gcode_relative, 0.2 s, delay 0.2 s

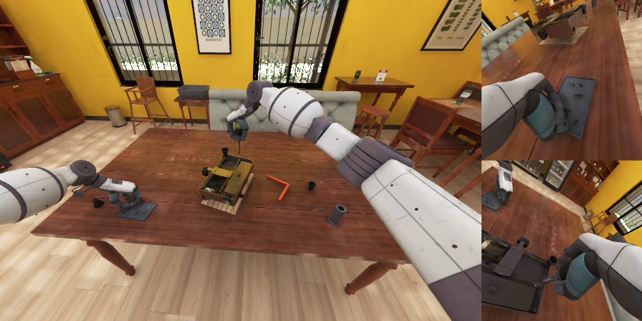R 933 12 255, 5 -10 -99, 50 86 -6, 22, tips 22 31 153, 33 75 154, 8 73 154. L 696 534 2, -17 -1 -98, -54 84 8, 0, tips 25 -49 133, 28 -66 135, 9 -55 79. Base. Head 0 38. Camera 217 0 661, 79 0 -62, 0 -100 0

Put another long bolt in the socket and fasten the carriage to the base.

T1 G91 G1 X0.0 Y0.0 Z0.0 A0.0 B0.0 C0.0 S7.5
T1 M100 (thumb) -1.1 0.1 -0.7
T2 G91 G1 X0.6 Y0.1 Z4.4
